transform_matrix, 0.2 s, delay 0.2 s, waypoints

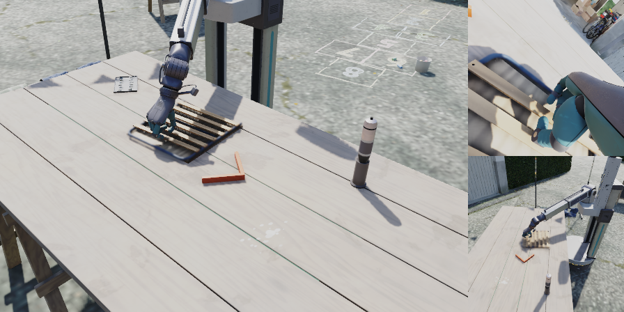R 723 489 25, -10 2 -99, 99 12 -10, 10, tips 17 27 104, 18 68 105, 6 36 87, -9 31 78, -18 32 70. Base. Camera 1544 1567 853, -61 -56 -56, -69 73 1
matrix: -0.116 0.988 -0.098 0.723 0.993 0.118 0.017 0.489 0.029 -0.096 -0.995 0.025; gripper: 0.010; thumb: 0.017 0.027 0.104; index: 0.018 0.068 0.105; middle: 0.006 0.036 0.087; ring: -0.009 0.031 0.078; little: -0.018 0.032 0.070
base: 0.000 0.000 0.000

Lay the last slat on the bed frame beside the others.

matrix: -0.111 0.989 -0.101 0.723 0.993 0.113 0.020 0.488 0.032 -0.098 -0.995 0.054; middle: 0.006 0.036 0.086
